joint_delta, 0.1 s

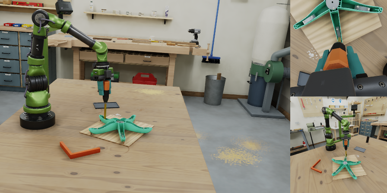R joints 48 2 63 120 -28 63 46, 329 54 175, 13 -10 -99, -67 -74 -1, 36. Camera 527 -1404 626, 1 95 -30, 100 2 7

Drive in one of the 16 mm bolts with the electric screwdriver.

R499506500501497502502490
